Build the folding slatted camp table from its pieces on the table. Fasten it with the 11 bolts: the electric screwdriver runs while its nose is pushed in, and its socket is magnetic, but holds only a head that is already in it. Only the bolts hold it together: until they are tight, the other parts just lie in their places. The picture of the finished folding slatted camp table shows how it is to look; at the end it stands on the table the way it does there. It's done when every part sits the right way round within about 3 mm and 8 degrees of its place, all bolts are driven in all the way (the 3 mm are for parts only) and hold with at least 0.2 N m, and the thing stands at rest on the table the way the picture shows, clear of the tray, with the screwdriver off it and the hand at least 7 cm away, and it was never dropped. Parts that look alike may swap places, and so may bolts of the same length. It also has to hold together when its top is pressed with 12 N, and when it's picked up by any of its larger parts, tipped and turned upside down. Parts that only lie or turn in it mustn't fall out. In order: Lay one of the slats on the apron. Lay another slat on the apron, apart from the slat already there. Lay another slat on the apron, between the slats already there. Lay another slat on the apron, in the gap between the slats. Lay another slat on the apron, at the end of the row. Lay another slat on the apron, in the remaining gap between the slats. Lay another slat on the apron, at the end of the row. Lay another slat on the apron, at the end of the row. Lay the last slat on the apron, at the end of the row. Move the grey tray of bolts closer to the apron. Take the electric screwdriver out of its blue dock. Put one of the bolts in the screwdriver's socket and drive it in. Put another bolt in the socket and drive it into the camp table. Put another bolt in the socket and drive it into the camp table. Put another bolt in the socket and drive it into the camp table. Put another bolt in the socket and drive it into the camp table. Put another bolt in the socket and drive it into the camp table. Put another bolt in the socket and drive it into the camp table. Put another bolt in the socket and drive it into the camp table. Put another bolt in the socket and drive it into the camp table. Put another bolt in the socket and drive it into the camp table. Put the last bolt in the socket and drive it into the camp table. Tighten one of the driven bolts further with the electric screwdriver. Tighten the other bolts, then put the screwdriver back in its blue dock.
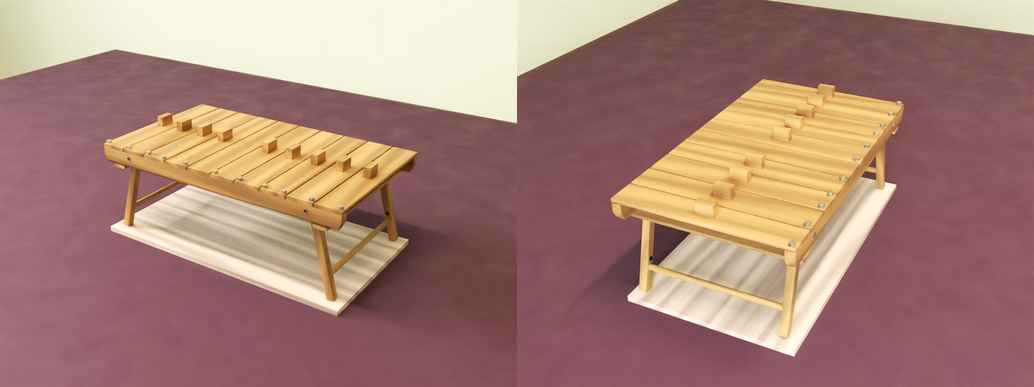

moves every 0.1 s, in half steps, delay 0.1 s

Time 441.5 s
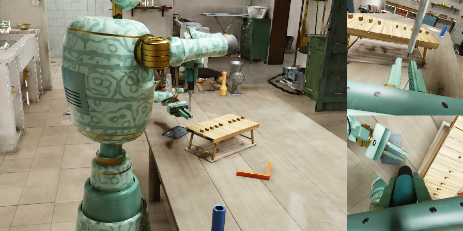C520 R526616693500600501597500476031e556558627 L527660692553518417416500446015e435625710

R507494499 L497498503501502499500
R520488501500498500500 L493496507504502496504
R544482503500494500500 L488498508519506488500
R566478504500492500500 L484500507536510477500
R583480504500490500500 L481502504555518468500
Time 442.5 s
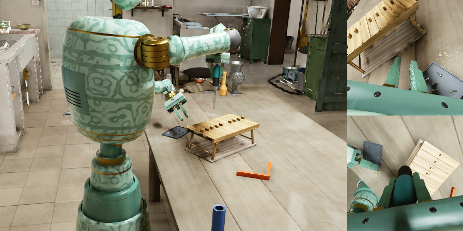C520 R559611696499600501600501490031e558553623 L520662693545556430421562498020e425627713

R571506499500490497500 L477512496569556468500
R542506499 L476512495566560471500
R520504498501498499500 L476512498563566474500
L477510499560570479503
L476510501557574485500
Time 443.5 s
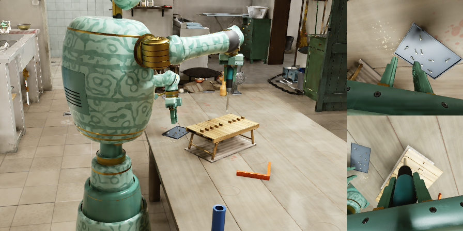C520 R572613696500600501600500496031e557554625 L506669693511598483530513594030e430622718

L484510498527556508500
L489506500515536508500
L493502498508518506500
L497500500
hold
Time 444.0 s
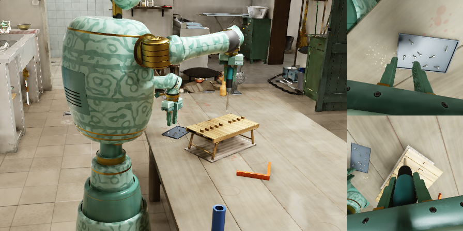C520 R572613696500600501600500496031e557554625 L503671692501600499563500578030e436619718

L497500500500500500500
hold
hold
hold
L500498500
hold
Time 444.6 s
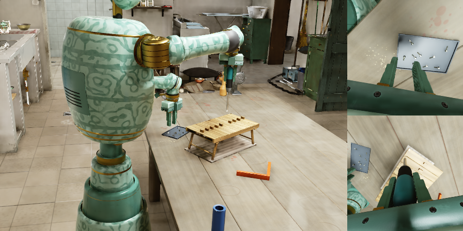C520 R572613696500600501600500496031e557554625 L503671693501600499563500578030e436619719

hold
hold
hold
hold
hold
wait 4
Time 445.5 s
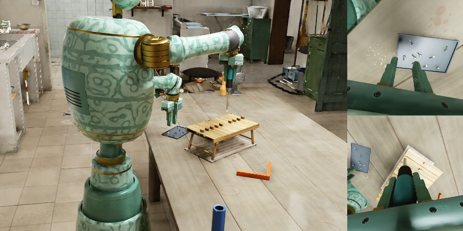C520 R572613696500600501600500496031e557554625 L503671693501600499563500578030e436619719

hold
hold
hold
hold
hold
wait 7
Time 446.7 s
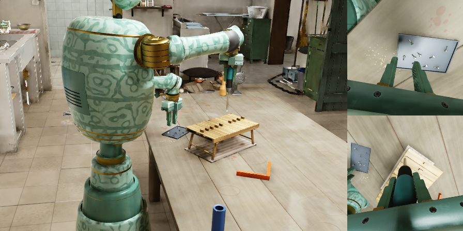C520 R572613696500600501600500496031e557554625 L503671693501600499563500578030e436619719

hold
hold
hold
hold
hold
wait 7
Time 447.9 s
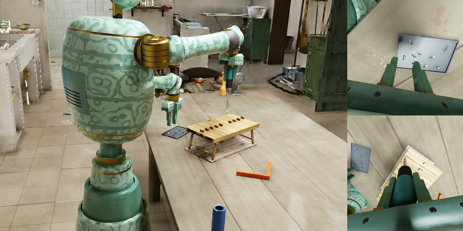C520 R572613696500600501600500496031e557554625 L503671693501600499563500578030e436619719

L499500499500500500495
R499498499 L503506494
R499502501 L509514489500500500495
R500506503 L513526485
R501508501 L516538482501500499495
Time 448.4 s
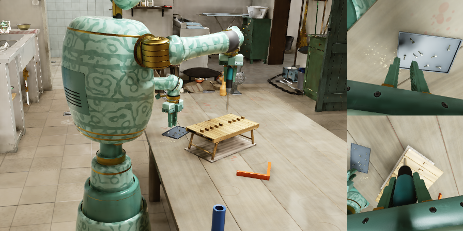C520 R572614696500600501600500496031e557554625 L505673691501600499563500578021e437620717

R500508500 L515540484
R499508501 L510536488499500499495
R499506501 L504526496
R497504500499500501500 L500514500
L500506500
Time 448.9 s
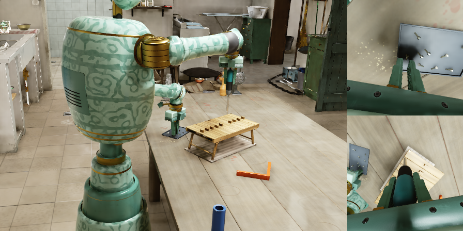C520 R573616697500600501600500496031e556556625 L508683689501600499563500578011e439622712

R499498499
hold
L499498499500500500503
hold
L500498500501500499497
hold
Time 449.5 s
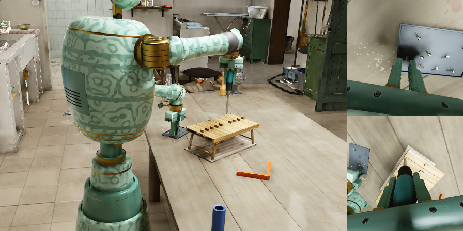C520 R572617697499600501600501496031e556556626 L508683689501600499563500578014e439622712

L497498500500500500500
R500500500
R501504501 L500500500
R500504500
R499502499
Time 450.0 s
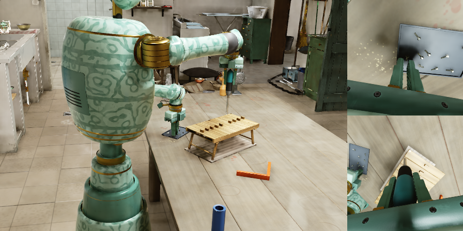C520 R573617697499600501600501496031e556557626 L508683689501600499563500578009e439622712

R497500500
R497500500
R497500497
R499500496
R500500497
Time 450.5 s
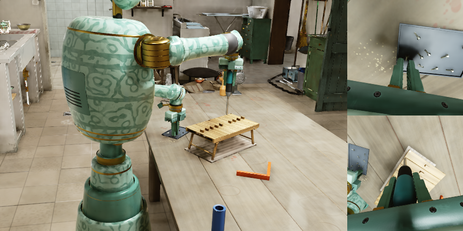C520 R572619697499600501600501496031e556557626 L508683689501600499563500578009e439622712

R501500499
hold
R500500500
R500500500
R499502501
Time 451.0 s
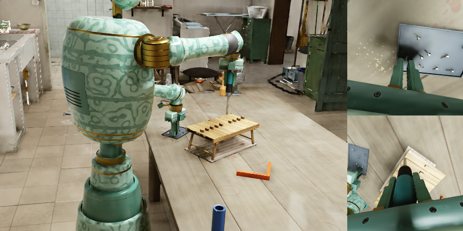C520 R573619697499600501600501496031e556558626 L508683689501600499563500578009e439622712

R499502499
R499500499
hold
hold
hold
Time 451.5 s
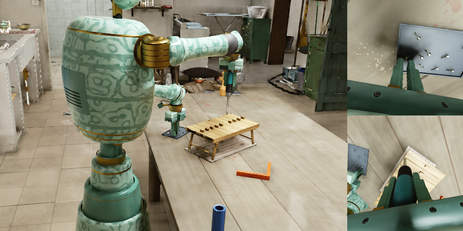C520 R573619697499600501600501496031e556558626 L508683689501600499563500578009e439622712

hold
Re499490501
hold
hold
hold
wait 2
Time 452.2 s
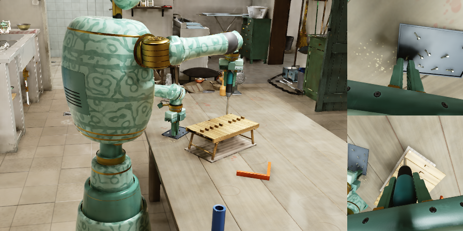C520 R573619697499600501600501496031e556556626 L508683689501600499563500578009e439622712

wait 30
R499504499
R499508499
R499508499
R500508500
R500508500
hold
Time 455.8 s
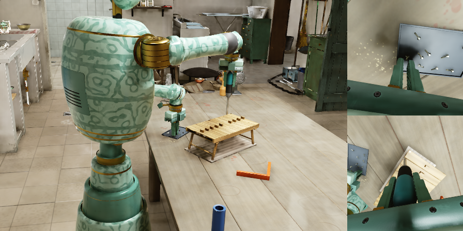C520 R573620697499600501600501496031e556557626 L508683689501600499563500578009e439622712

hold
hold
hold
hold
hold
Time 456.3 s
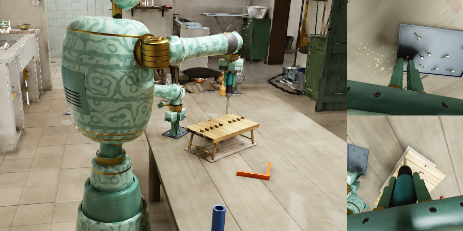C520 R573620697499600501600501496031e556557626 L508683689501600499563500578009e439622712

R499508499
hold
hold
L500502503
L500504503
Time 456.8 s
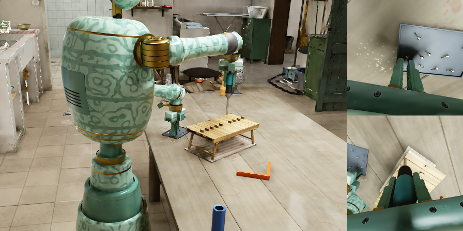C520 R572620697499600501600501496031e556557626 L508683689501600499563500578009e439622712

R500508500 L500508503
L501510501
L500510500
L500508500
L500504500
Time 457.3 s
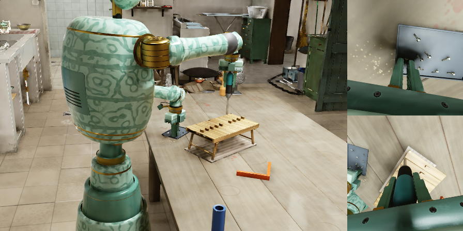C520 R573620697499600501600501496031e556557627 L508686689501600499563500578009e439622711

R500508500
hold
hold
R499508499
hold
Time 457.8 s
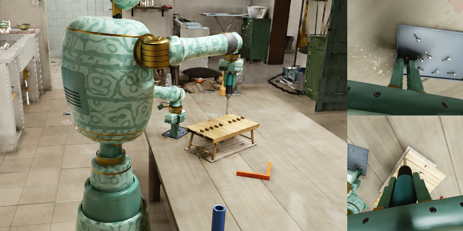C520 R572620697499600501600501496031e556557627 L508686689501600499563500578009e439622711

hold
L500502500500500500497
hold
R500508500 L500502500500500500497
hold
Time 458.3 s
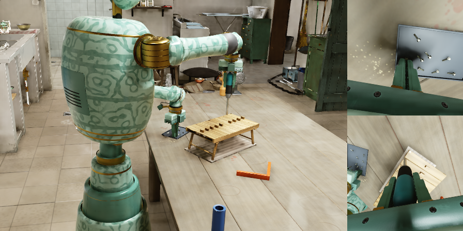C520 R572621697500600501600501496031e556557626 L508686689501600499563500578002e439622711

L501500501
L501494501500500500505
L504482499499496499500
R500508500 L511462498497486497500
L521446494496472496500
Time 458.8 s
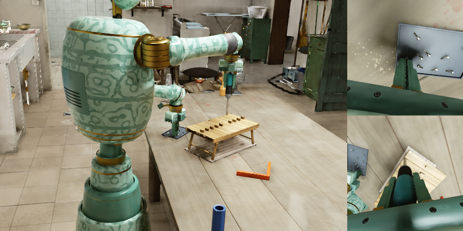C520 R573621697499600501600501496031e556557627 L508683689502600499561500579002e439622712

L534436487490452493500e514496492
L545432480488432490500
L549440476482420490500
L552448473479414489500
L555456471475412491500
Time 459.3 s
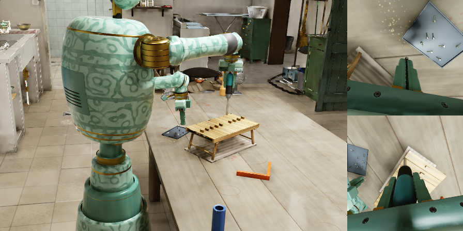C520 R573621697499600501600501496031e556557627 L519666684513599491509507599002e443621710

R500508497 L556460472472412493500
L556464472469412493500
L558466471466414496500
L555468471463414499500
R500508500 L553474472462416500500
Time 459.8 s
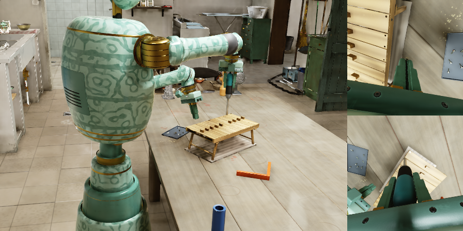C520 R573621697499600501600501496031e556558626 L535656677529594481436534569002e449621701

L553478472458418501500
L555482473456422503500
L549492476457426504500
R500506500500500500500 L543502479460436504500e506500475
R499508499 L532512487470454503500e503498494
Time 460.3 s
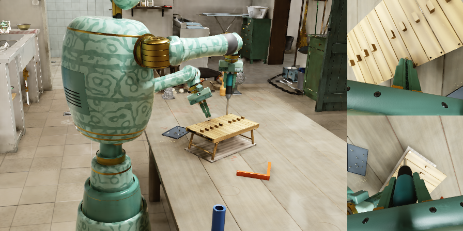C520 R573621697499600501600501496031e556558627 L549652670543586472410543493002e454621690

L520516492482472501500
L509516497492486500500
L500514500
L497510500
L499506501
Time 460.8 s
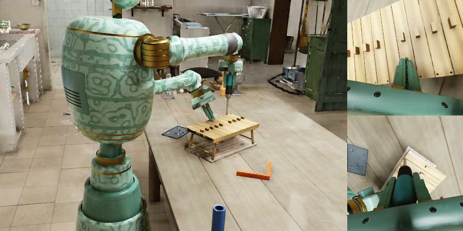C520 R572621697499600501600501496031e556557626 L553655669548583471413540471002e454621689

L500504500
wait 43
R501504499
R501502499
R500498500
R500492500
R501482501
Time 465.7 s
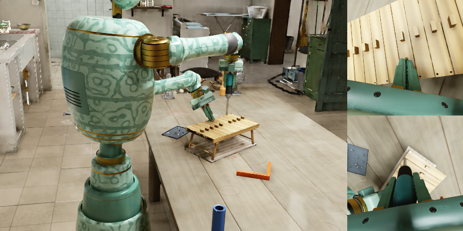C520 R572620697499600501600501496031e556557626 L553655669548583471413541471002e454622689

R501474501
R500470500 L500500500
R500478500 L500498500
R500484500 L496492504499500499500
R493490501500502500500 L488486511494500500500
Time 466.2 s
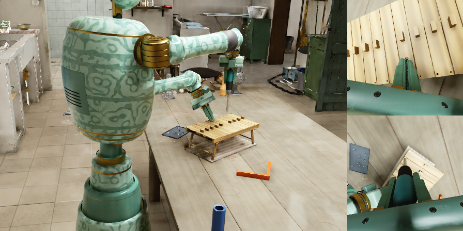C520 R573615697499600501600501496031e556554626 L553655669548583471413540471002e454622689

R475486499500508500500 L472484523484498498500
R455480499500514500500 L458486537470496495500
R431480493500522500500 L446494551451496494500
R411482490500528500500 L440500559434496494500
R404490488500532500500 L436506557421498495500
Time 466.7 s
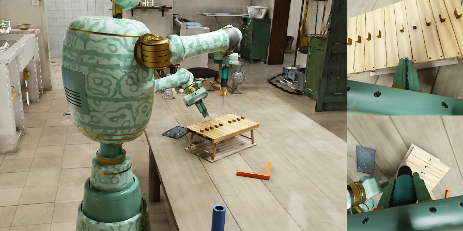C520 R564612697500600501599501486031e557552624 L544652677552573455415536461002e445627693

R403496490499532501500 L437514553417500496500
R403504490499532501500 L446522548425502499500
R400510490499534501500 L456530541438504501500
R406514490499530501500 L474528527458502501500
R420516490500526500500 L485522514479502501500
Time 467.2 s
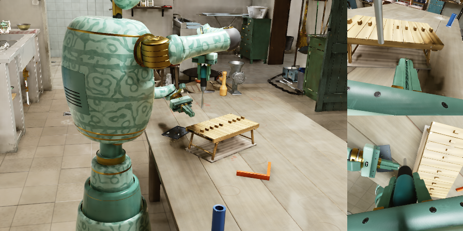C520 R538612693500600501590500457031e557552623 L529657690553527420416505446002e437628701

R442514491501518501500 L494512505492502500500
R463510493500510503500
R485504495499504501500
R496500498500502500500
hold
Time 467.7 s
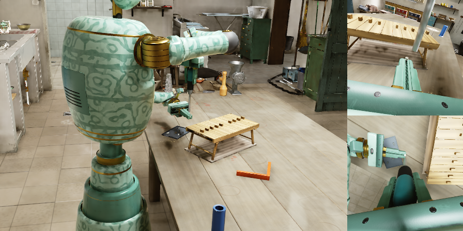C520 R525615691500600501583500444031e556555626 L528660692553518417416500447002e439626703

hold
hold
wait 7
R501502501
R504506504
R504510504
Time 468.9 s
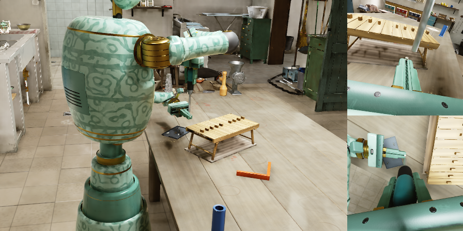C520 R525616692500600501583501444031e556556626 L527660692553518417416500447002e439626703

R504512504
R501510504
R501508501
L499498499
R501502499500494500500
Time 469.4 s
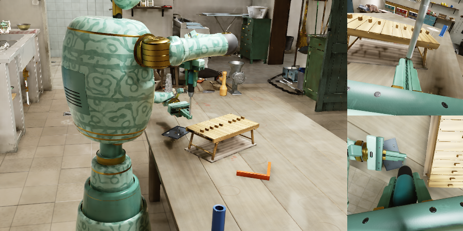C520 R526619693500600501583501444031e556558627 L527660692553518417416500447002e439626703

R503502500500480500500
R503502500500460500500
R500502503500438500500
R497502503501422499500
R494502500501416499500
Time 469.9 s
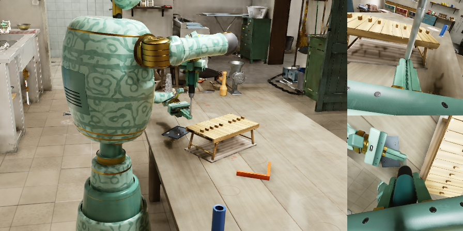C520 R527620693499600501595501469031e556556627 L527660692553519417416500446002e439626703

R494502497501418499500
R497502494501418499500
R503502494500416500500
R506502497499416501500
R504502499499436501500
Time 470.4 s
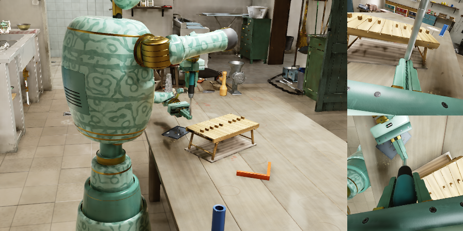C520 R526620693499600501589500546031e555552627 L527660692552519417416500446002e439626703

R501502501499482499500
R498504504499528499500
R497504503500562497500
R497502500501580499500
R499502496503586500500
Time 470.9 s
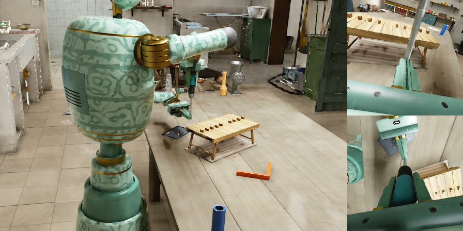C520 R526620693499600500586501550031e555552628 L527660692553519417416500446002e439626703

R500502494503586500500
R500504497500586500500
R500504500500580500500
R499502501500566500500
R500502500500540500500
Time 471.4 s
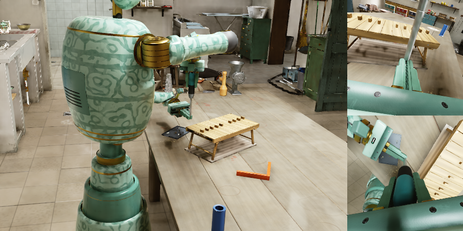C520 R527621693500600501597500477031e556555627 L527660692552519417415500447002e439626703

R500502500500496500500
R499500499500470500500
R499500499500476500500
hold
hold
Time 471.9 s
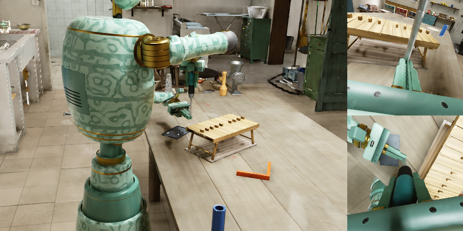C520 R527621693500600501597500476031e555555627 L527660692553519417416500446002e439626703

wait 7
R499500499
R499498499 L499498499500500500514
L499498499500500500513
hold
hold
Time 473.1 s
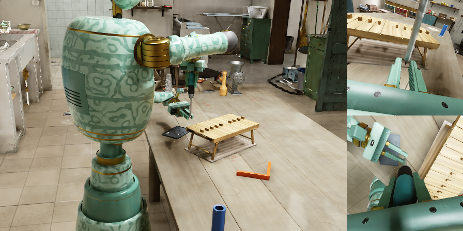C520 R526621693500600501597500476031e556555627 L528660692553519417416500446015e439626703

R500494500
R500488500
R500480500
R499474499
R499476499
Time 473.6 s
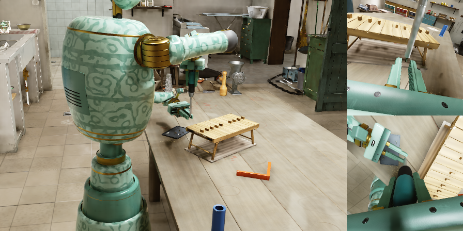C520 R527618693500600501597501476031e555554627 L527660692553519417416500447015e439626703

L500498500
hold
hold
hold
hold
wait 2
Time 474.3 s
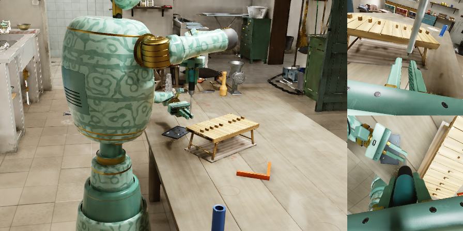C520 R527616693500600501597501476031e555553627 L527660692552519417415500447015e439626703

hold
hold
hold
hold
hold
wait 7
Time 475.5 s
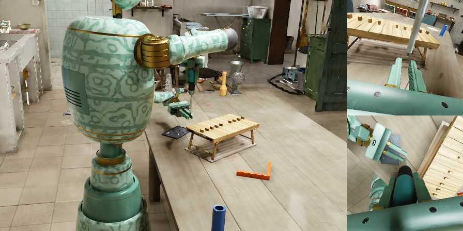C520 R527616693500600501597501476031e555553627 L528660692552519417415500447015e439626703

hold
hold
R501494499 L499500501501500499500
R510490499500498500500 L496498507503500497500
R528484498500496500500 L490498512513504491504
R548480493500494500500 L487500515528508480500
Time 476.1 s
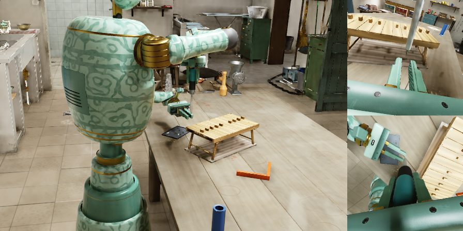C520 R528615693499600501597501477031e556552626 L527660693553519417415502447016e439626703

R568480491501490499500 L488502517544514467500
R584484493501488499500 L490506512558520457500
R591488494500486500500 L491508511567526451500
R594490495500486500500 L491508511570534451500e492506494
R586496496499486499500 L491508511568538453504
